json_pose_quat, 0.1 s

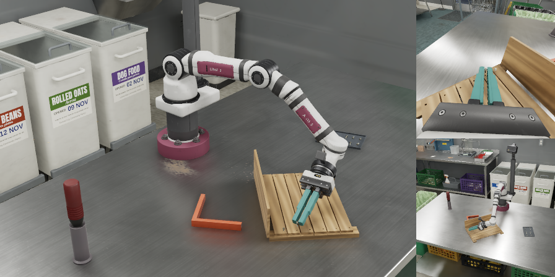R 561 -152 46, 16 -89 -44, -99 -17 0, 6. Camera 1293 -1259 952, -61 65 -45, 74 67 -3
{"arm": {"position": [0.561, -0.152, 0.046], "rotation": [0.340, 0.648, -0.546, 0.408], "gripper": 0.006}}

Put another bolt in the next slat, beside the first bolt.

{"arm": {"position": [0.561, -0.152, 0.045], "rotation": [0.339, 0.648, -0.547, 0.407], "gripper": 0.000}}
